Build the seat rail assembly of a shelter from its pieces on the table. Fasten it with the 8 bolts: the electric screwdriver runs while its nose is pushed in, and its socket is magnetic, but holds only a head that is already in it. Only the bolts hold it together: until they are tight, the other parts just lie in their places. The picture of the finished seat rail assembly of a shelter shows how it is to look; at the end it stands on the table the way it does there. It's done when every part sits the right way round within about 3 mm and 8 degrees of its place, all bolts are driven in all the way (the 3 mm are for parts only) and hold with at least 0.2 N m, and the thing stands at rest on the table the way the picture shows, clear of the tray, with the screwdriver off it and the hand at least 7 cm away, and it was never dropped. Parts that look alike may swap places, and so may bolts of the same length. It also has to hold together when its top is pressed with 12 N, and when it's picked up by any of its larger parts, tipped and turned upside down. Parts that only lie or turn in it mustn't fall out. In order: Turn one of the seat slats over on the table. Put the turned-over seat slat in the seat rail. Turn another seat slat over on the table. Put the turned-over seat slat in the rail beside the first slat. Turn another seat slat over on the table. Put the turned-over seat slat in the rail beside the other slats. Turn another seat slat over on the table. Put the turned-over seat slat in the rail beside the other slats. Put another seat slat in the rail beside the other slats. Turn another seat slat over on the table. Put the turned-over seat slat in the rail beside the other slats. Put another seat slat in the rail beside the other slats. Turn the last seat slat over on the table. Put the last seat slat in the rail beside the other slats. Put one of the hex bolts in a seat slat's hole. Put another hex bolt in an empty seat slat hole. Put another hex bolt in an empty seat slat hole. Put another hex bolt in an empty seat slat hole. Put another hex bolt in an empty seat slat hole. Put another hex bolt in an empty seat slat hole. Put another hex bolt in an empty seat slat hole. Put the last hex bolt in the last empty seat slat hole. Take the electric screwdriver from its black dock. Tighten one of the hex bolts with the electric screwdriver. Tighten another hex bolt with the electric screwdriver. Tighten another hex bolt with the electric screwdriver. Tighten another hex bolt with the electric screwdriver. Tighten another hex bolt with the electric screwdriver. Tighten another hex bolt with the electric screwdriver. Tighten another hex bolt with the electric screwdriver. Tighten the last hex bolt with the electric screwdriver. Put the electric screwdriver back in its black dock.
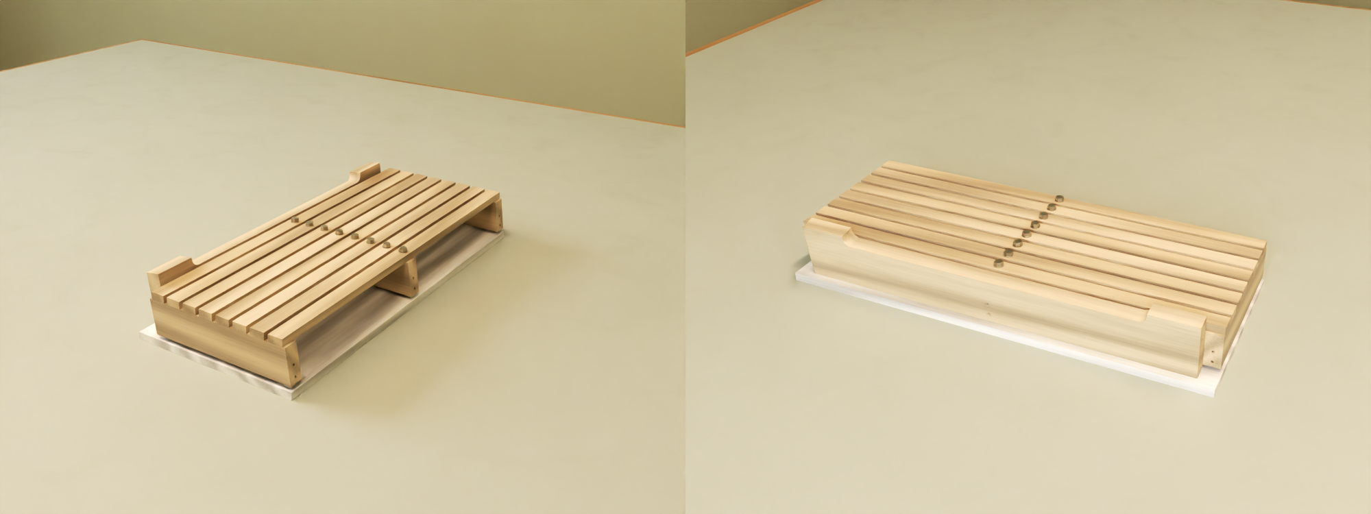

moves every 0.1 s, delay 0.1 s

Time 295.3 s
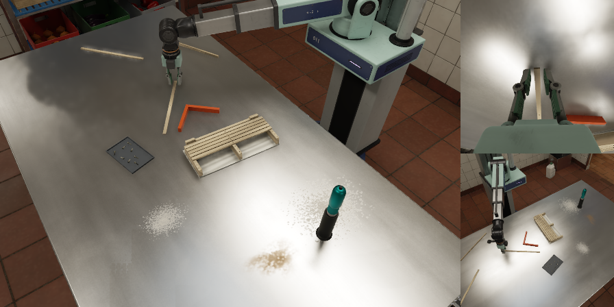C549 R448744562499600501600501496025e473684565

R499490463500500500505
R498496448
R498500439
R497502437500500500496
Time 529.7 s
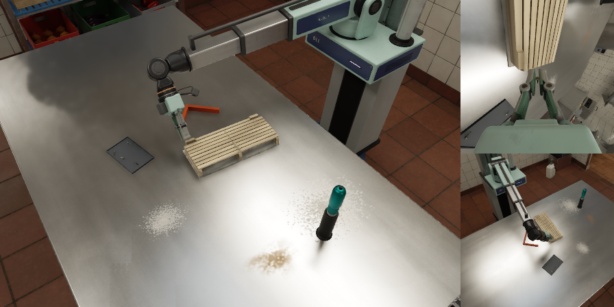C549 R469726466537571440541430442006e470683512

R537494505504528461500
R537495505504526460500
R537496504505524459500
R536497504505522458500
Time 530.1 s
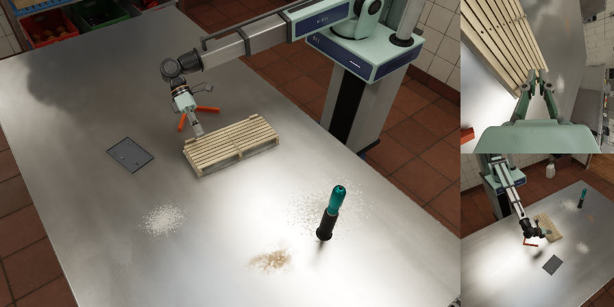C549 R483725469544553427479428434006e482691521

R535497503506520457500
R534496503506519457500
R531497503507517456500
R526497503507515456500
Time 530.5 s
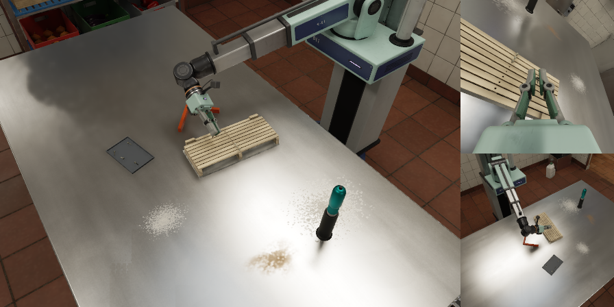C549 R495724470547535419433455441006e492699526

R520499503506513456500
R517504502505509464500
R519512502503505477500
R517517502
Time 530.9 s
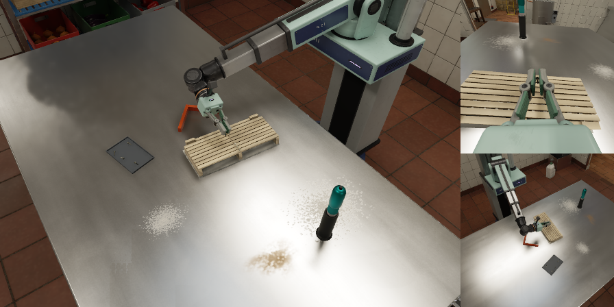C549 R502724471548518414413496451006e498707529

R511517502
R505513502
hold
R500503500
